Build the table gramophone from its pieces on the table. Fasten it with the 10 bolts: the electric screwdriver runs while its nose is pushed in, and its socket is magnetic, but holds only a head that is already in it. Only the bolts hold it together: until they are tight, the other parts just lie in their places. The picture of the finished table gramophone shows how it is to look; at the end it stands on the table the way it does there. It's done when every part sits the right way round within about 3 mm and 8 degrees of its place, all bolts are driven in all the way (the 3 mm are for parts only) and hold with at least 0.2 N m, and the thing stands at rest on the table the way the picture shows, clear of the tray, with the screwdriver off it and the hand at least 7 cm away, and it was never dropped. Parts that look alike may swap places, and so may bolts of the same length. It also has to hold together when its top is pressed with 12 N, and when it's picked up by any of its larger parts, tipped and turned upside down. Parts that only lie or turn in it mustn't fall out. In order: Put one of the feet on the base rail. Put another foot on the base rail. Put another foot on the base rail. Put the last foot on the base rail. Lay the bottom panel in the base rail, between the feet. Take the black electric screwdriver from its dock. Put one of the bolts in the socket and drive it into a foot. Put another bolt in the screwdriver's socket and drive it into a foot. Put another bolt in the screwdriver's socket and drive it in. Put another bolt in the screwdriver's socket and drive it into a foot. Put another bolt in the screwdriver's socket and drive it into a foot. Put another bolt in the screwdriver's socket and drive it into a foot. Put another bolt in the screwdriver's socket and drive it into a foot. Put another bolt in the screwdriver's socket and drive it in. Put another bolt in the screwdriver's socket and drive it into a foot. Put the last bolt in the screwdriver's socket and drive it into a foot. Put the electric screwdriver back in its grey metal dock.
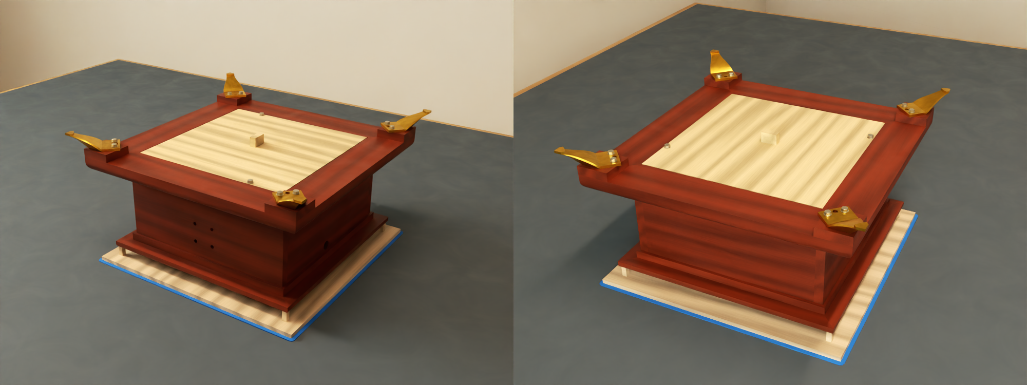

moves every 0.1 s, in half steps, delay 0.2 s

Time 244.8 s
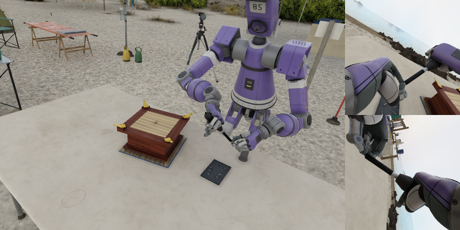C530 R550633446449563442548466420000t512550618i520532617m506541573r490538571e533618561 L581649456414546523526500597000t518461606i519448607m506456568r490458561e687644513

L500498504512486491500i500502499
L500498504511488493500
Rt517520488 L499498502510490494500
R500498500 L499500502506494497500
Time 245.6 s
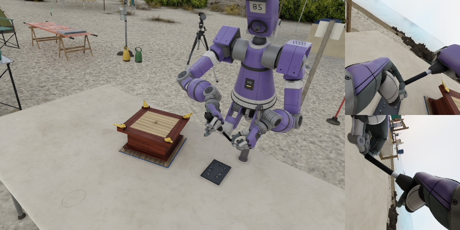C530 R550633446449563442548466420000t512550618i520532617m506541573r490538571e533618561 L581648457415550518512485598000t518460606i519448608m506456568r490458561e679647518

L513512501
L512510500
L509510500
hold
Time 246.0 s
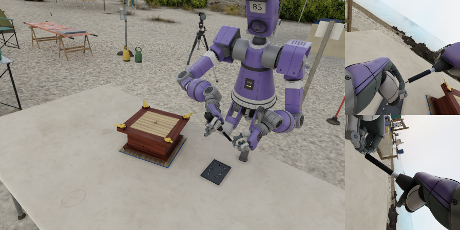C530 R550633446449563442548466420000t512550618i520532617m506541573r490538571e533618561 L583650457415550518512485598000t518460606i519448607m506456568r490458561e682647519

hold
hold
hold
hold
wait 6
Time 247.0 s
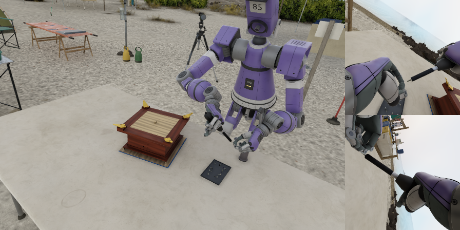C530 R550633446448563442548466419000t512550618i520532617m506541573r490538571e533618561 L584652457415550518512485598000t518460606i519449607m506456568r490458561e683647520

hold
hold
hold
hold
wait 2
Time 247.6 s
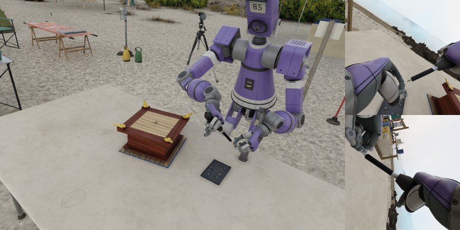C530 R550633446448563442548466419000t512550618i520532617m506541573r490538571e533618561 L584652457415550518512485598000t518460606i519449607m506456568r490458561e683647520

hold
hold
hold
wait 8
R499498502
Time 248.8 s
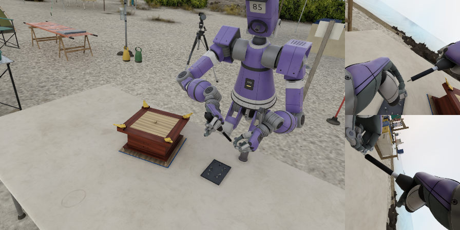C530 R550633446448563442548466419000t512550618i520532617m506541573r490538571e533618561 L584652457415550518512485598000t518460606i519449607m506456568r490458561e683647520

R491494504 L499504497496502491500t500501500i500499500m500500501r500501501
R480488507 L498510496491508479500t499504500i499495500m500500502r500501503
R466482511 L493518496487516463500t500506501i499492501r500501505
R455478514502498501500 L491524495480522450500t500505501i499493501m500500502
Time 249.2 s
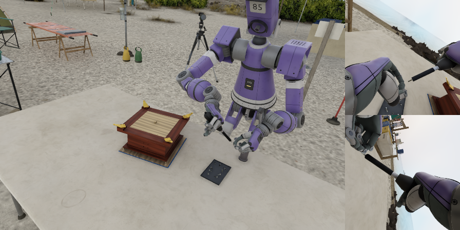C530 R550633446448563442548466419000t512550618i520532617m506541573r490538571e533617561 L584653457417553518512486598000t518460606i519448607m506457568r490459561e683647519

R444474517502498504500 L492528491478526446500m500500502
R437472517503500506500 L492534491478532446500m500500502r500500501
R436468516505502512500 L492536491479540449500m500500502
R436468516504504516500 L490540490478548453500m500500502
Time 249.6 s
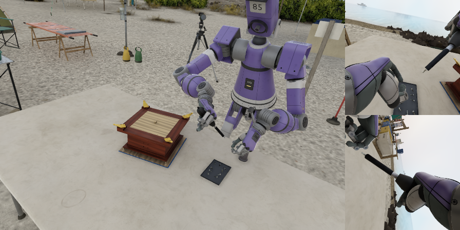C530 R540628449448563442550467420000t512550618i520532617m506541573r490538571e527612565 L584659456442579520523493597002t518465607i518440608m506457571r490460566e679644506

R439470518504508521500 L491540492481556464500m500500502
R439472518503510527500e482474515 L491540495486560471500
R442474517503510532500 L494538494490562481500
R437476517504512537500 L496536491492566486500
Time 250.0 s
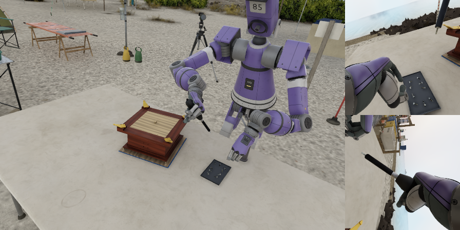C530 R528623452440558445551474418000t512550618i520532617m506541573r490538571e521605570 L583667454476595519550495587003t518466607i518440608m507457573r490460566e675638492

R436482516504514541500 L495534493495568493500
R437488517503516543500 L495532493498568499500
R444498514502516540500 L496532495501568503500
R450502511501514539500 L497532494502568508500
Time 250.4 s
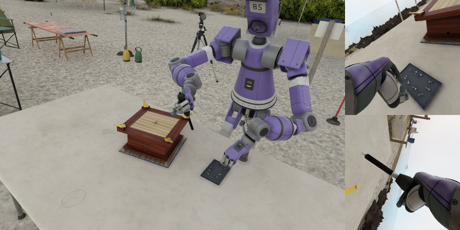C530 R513617456423541451549488413000t512550618i520532617m506541573r490538571e519602572 L583676452499598517583491554003t518466607i518440608m507457574r490460566e672631483

R460508509502512533500 L497528494503564511500
R473512507502508524500 L498524496503558511500
R484514504501506514500 L497518498502546508500
R494516503e503506499 L498512499501530505500
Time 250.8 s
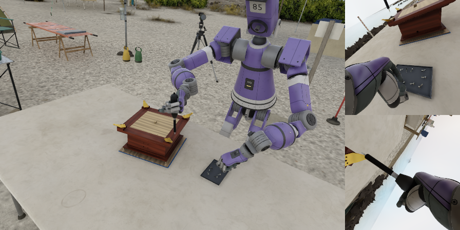C530 R501615459409516461540503409000t512550618i520532617m506541573r490538571e520605573 L582683451505599516600494508003t518466607i518440608m507457574r490460566e666627478

R497508501 L500506500501514503500
hold
hold
hold
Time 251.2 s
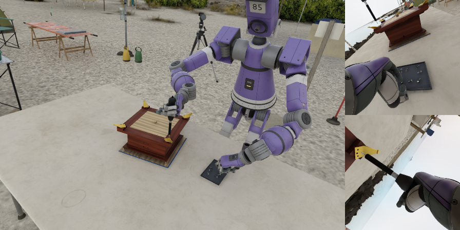C530 R497618460407507464536507407000t512550618i520532617m506541573r490538571e521607573 L581686450504599517597500477003t518466607i518440608m507457574r490460566e660626477

hold
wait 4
R499502502
R501506503
R501508503
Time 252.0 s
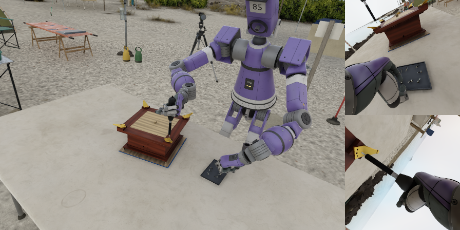C530 R497618460407507464537507407000t512550618i520532617m506541573r490538571e521607573 L581686450504599516597499477003t518466607i518440608m507457574r490460566e660626477

R501508503
R499508502
R500506500
R500504500
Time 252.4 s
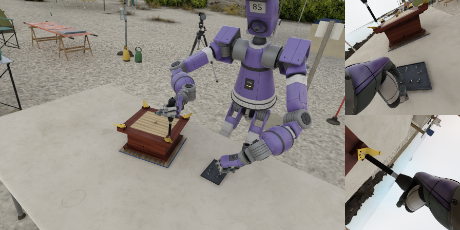C530 R497620460407507464537507407000t512550618i520532617m506541573r490538571e521608573 L581686450504599517597499477003t518466607i518440608m507457574r490460566e660626477

hold
R500502500
R500502500i502490494
R500504500
Rt517519489i502489492
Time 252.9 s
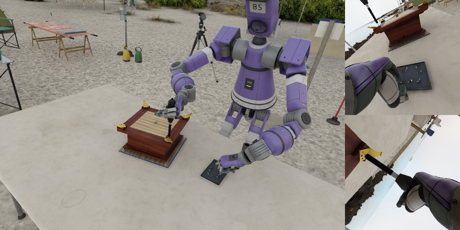C530 R497621460407507464536507407000t512550618i520534619m506541573r490538571e522608573 L581686450504599516597499478003t518466607i518440608m507457574r490460566e660626477

R502504501i503486490
hold
Ri502490494
R500502500
Ri502488492
R500500500i503486490
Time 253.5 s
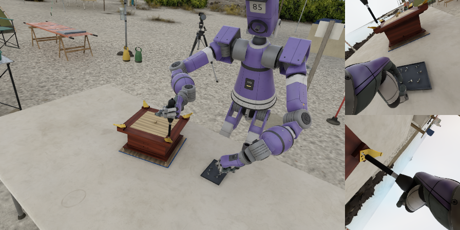C530 R497621460407508464537507407000t512550618i520533618m506541573r490538570e522608573 L581686450504599517597499477003t518466607i518440608m507457574r490460566e660626477

hold
hold
Ri502490494
hold
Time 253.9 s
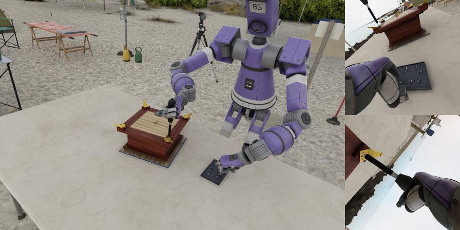C530 R497621460407508464537507407000t512550618i520532617m506541573r490538571e522608573 L581686450504599517597499477003t518466607i518440608m507457574r490460566e660626477

Ri502488492
Ri503486490
Ri503486490
Ri502488492
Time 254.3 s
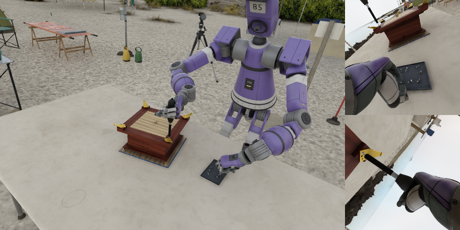C530 R497621460407508464537507407000t512550618i520535619m506541573r490538570e522608573 L581686450504599517597499477003t518466607i518440608m507457574r490460566e660626477

Ri502490493
hold
Ri502488492
Ri502489493
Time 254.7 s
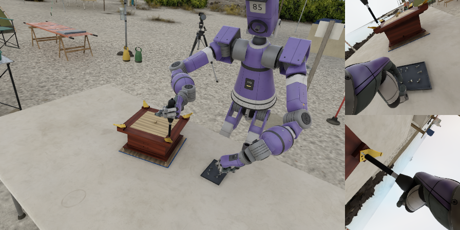C530 R497621460407508464537507407000t512550618i520533618m506541573r490538571e522608573 L581686450504599516597499477003t518466607i518440608m507457574r490460566e660626477

hold
R499500497i503487491
R499500497i503486490
R499500497i503487491
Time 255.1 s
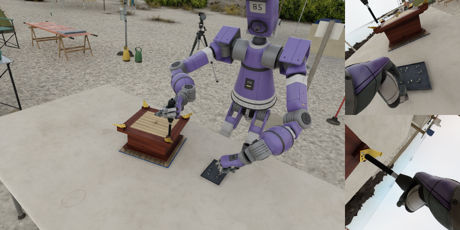C530 R497621460407508464537507407000t512550618i520534619m506541573r490538570e522608573 L581686450504599516597499478003t518466607i518440608m507457574r490460566e660626477

R499500497i502489493
R498500496i502490493
R499500497i502488491
R503500499i503487491
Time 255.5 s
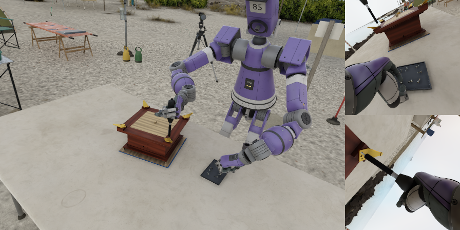C530 R497621460407508464537507407000t512550618i520533618m506541573r490538571e522608573 L581686450504599516597499477003t518466607i518440608m507457574r490460566e660626477

Ri502489493
R502500501
R501500503
R500500504i503486490
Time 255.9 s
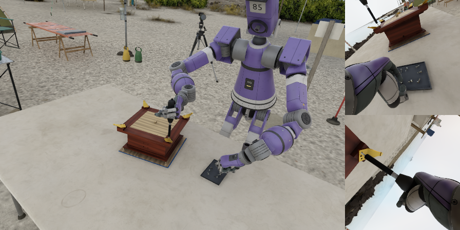C530 R497621460407508464537507407000t512550618i520532617m506541573r490538570e522608572 L581686450504599516597499477003t518466607i518440608m507457574r490460566e660626477

R496502502
R496502500
R498500496i502490493
R499500495
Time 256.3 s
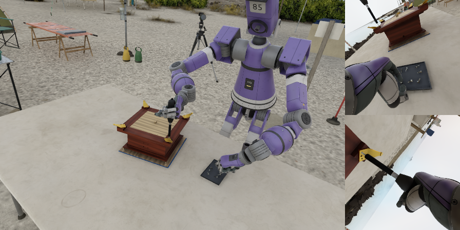C530 R497621460407508464537507407000t512550618i520533618m506541573r490538570e522608573 L581686450504599516597499477003t518466607i518440608m507457574r490460566e660626477

R500500496
R504500498
R504500500
R505500503
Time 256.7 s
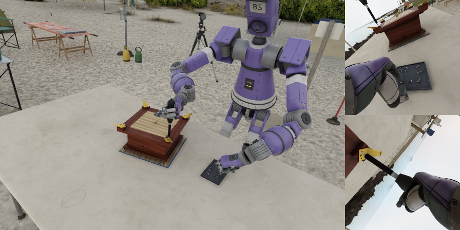C530 R497621459407508464536507407000t512550618i520532617m506541573r490538571e522608572 L581686450504599516597499477003t518466607i518440608m507457574r490460566e660626477

R501498505
R499498506
R495500504
R494502499
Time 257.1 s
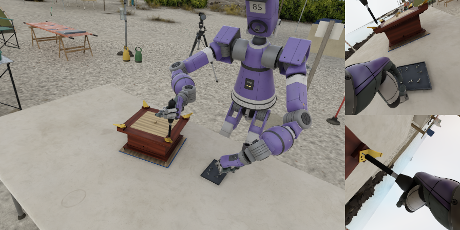C530 R497621460407507464537507407000t512550618i520532617m506541573r490538571e522609573 L581686450504599517597499477003t518466607i518440608m507457574r490460566e660626477

hold
R501502498
R504500498
hold
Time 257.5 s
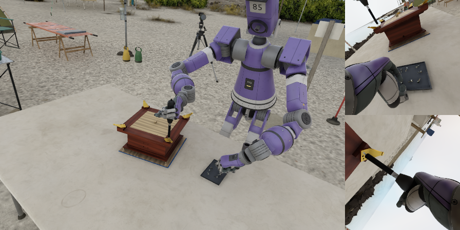C530 R497622460407508464536507407000t512550618i520532617m506541573r490538571e522609573 L581686450504599516597499478003t518466607i518440608m507457574r490460566e660626477

hold
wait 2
R500500500
R500506500
R500514500
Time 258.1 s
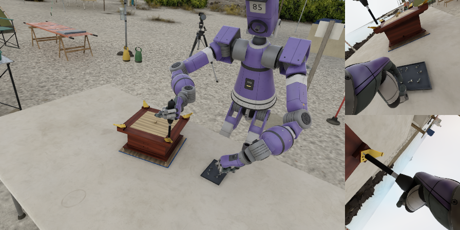C530 R497622460407507464536507407000t512550618i520532617m506541573r490538571e522609573 L581686450504599516597499477003t518466607i518440608m507457574r490460566e660626477

R500516500
R499520502
R499518502
hold
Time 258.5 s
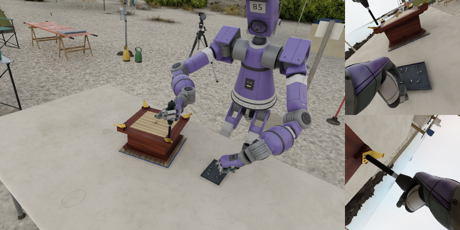C530 R497624460407508464537507407000t512550618i520532617m506541573r490538571e523610573 L582686450504599516597499477003t518466607i518440608m507457574r490460566e660626477

hold
hold
hold
hold
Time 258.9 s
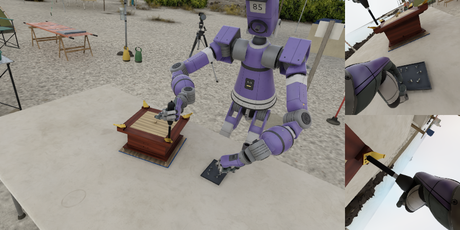C530 R497624460407509464537506407000t512550618i520532617m506541573r490538570e523610573 L582686450504599516597499477003t518466607i518440608m507457574r490460566e660626477

R500512500
hold
hold
hold
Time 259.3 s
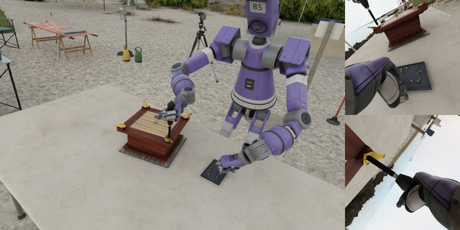C530 R497624460407509464537507407000t512550618i520532617m506541573r490538571e523610573 L582686450504599516597499477003t518466607i518440608m507457574r490460566e660626477

hold
hold
hold
hold
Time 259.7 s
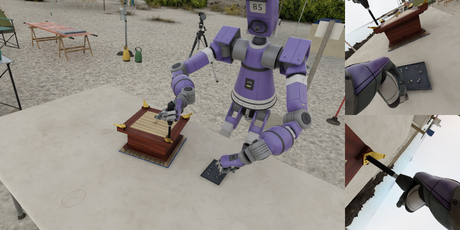C530 R497624460407509464537507407000t512550618i520532617m506541573r490538571e523610572 L582686450504599516597499477003t518466607i518440608m507457574r490460566e660626477

R499512502
hold
hold
hold
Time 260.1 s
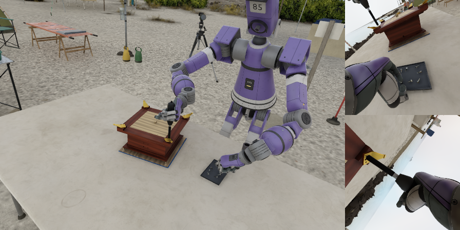C530 R497624460407509464537507407000t512550618i520532617m506541573r490538571e523610573 L582686450504599516597499477003t518466607i518440608m507457574r490460566e660626477

hold
R500514500
hold
R501512503
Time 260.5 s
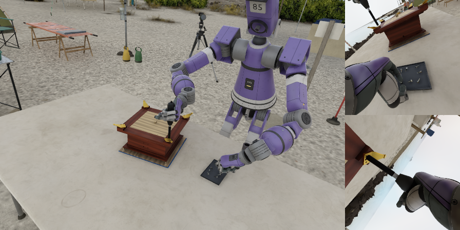C530 R497624460407509464537507407000t512550618i520532617m506541573r490538571e523610573 L582686450504599516597499477003t518466607i518440608m507457574r490460566e660626477

hold
hold
R500512500
hold
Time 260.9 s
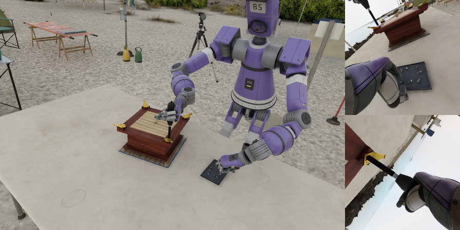C530 R497625460407509464537507407000t512550618i520532617m506541573r490538571e523610573 L582686450504599516597499478003t518466607i518440608m507457574r490460566e660626477

hold
hold
R499512502
hold
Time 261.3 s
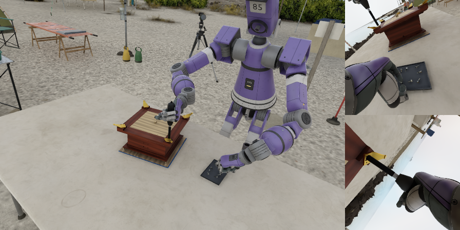C530 R497625460407509464537507407000t512550618i520532617m506541573r490538571e523610572 L582686450504599516597499477003t518466607i518440608m507457574r490460566e660626477

hold
R500514500
hold
hold
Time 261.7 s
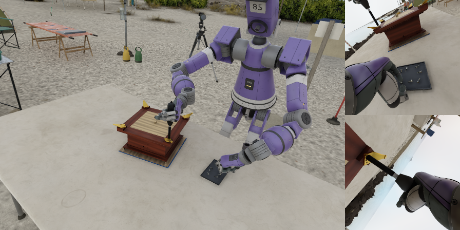C530 R497625460407509464537507407000t512550618i520532617m506541573r490538571e523610573 L582686450504599516597499477003t518466607i518440608m507457574r490460566e660626477

hold
hold
hold
hold
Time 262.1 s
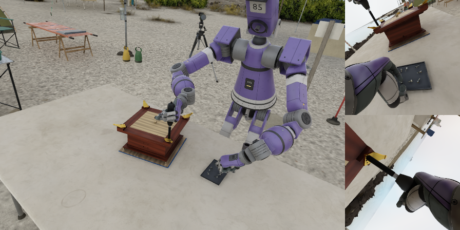C530 R497625460407509464537507407000t512550618i520532617m506541573r490538571e523610572 L582686450504599516597499477003t518466607i518440608m507457574r490460566e660626477

hold
hold
R501512503
hold
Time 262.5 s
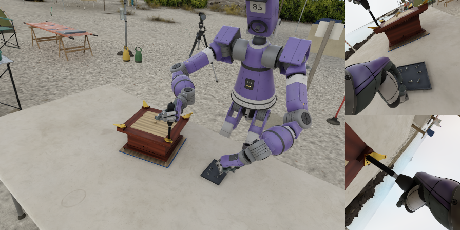C530 R497625460407509464537507407000t512550618i520532617m506541573r490538571e523610572 L582686450504599516597499477003t518466607i518440608m507457574r490460566e660626477

R499512502
hold
Re605632502
R500508500
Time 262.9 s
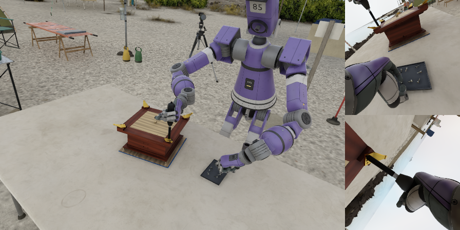C530 R497625460407509463537507407000t512550618i520532617m506541573r490538571e523610573 L582686450504599516597499477003t518466607i518440608m507457574r490460566e660626477

R491508511i502491494
R496496507
R497486501
R498480499
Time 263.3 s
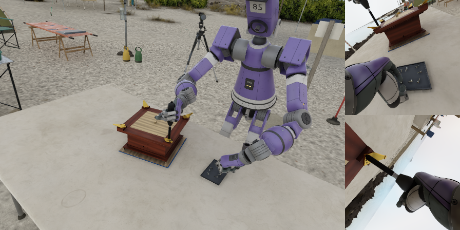C530 R497624459408509463538507408000t512550618i520532617m506541573r490538571e535625573 L582686450504599516597499478003t518466607i518440608m507457574r490460566e660626477

R500474500
R501482503
R502492501500500500500
hold
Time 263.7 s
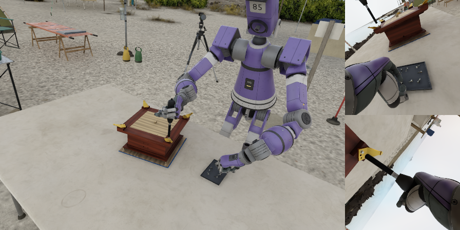C530 R497621460407507464537507407000t512550618i520532617m506541573r490538571e534625572 L581686450504599516597499478003t518466607i518440608m507457574r490460566e660626477

hold
hold
hold
hold
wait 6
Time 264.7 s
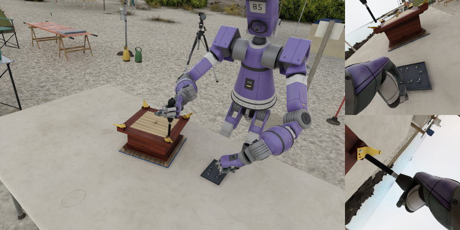C530 R497620460407507464537507407000t512550618i520532617m506541573r490538571e534624572 L581686450504599516597499477003t518466607i518440608m507457574r490460566e660626477

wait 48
L497504505500502500500t500499499i500501499
L493512517500504500500t500498499i500503499m500500498r500500498
L492520523498504499500t500498499m500500497r500500497
L492524523500504500500m500500497r500500497
L492522518500504500500m500500497r500500497
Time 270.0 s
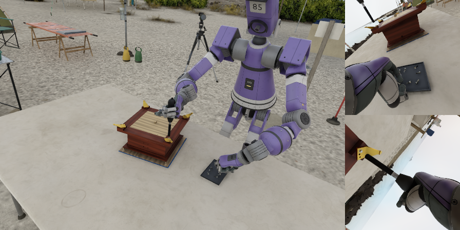C530 R497620460407507464537507407000t512550618i520532617m506541573r490538571e534624572 L581688452505599516597499476001t518465606i518442607m507457573r490460565e659626478

L497520510t500501501i500499501m500500502r500500503
L499514502
hold
Lm500500502
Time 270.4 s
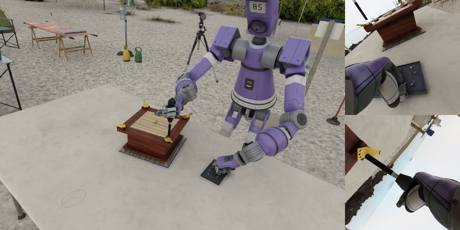C530 R497620460407507464537507407000t512550618i520532617m506541573r490538571e534624572 L579693455506599516596499474000t518464606i518442608m507457572r490460564e657628480

hold
Lt499500500
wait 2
Lt499499501i500502500
Lt500496500i501505500
hold
Lt500497500i500505500
L499502502t500497500
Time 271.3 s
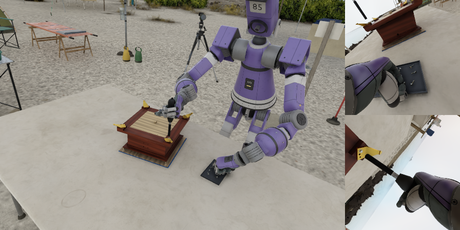C530 R497620460407507464537507407000t512550618i520532617m506541573r490538571e534624572 L579693455506599516596499474000t517464606i519443608m507457574r490460566e657628480

Lt500497500
Lt500500499i500502499m499500499r500500499
Lt500499498m500500497r500500497
hold
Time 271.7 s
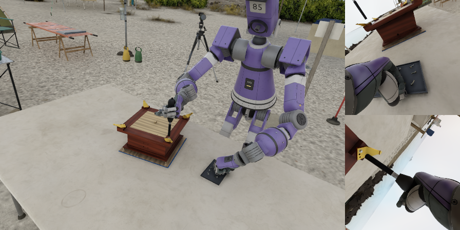C530 R497620460407507464537507407000t512550618i520532617m506541573r490538571e534624572 L579693455506599516596499474000t518460607i519447608m507457574r490460566e657628480

Lt500498499i500503498m500500497r500500497
Lm500500497r500499498
Lr500499498
Lm500499498
